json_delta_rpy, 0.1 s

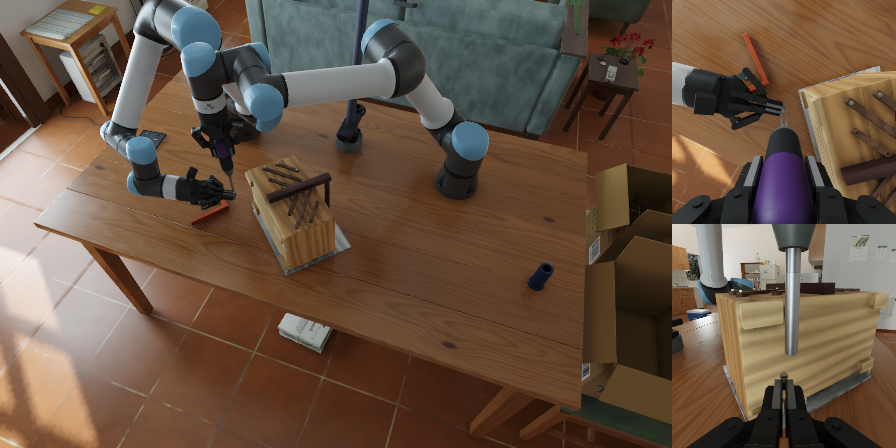R 467 -243 120, -25 96 -10, 97 26 0, 2. L 468 -215 322, 0 0 -100, -50 87 0, 35. Camera 1204 375 1169, -57 -20 -80, -34 94 0

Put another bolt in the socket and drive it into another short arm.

{"right": {"grip": 0.00}, "left": {"position": {"x": -2.5, "y": -1.9, "z": -5.0}, "grip": 0.30}}
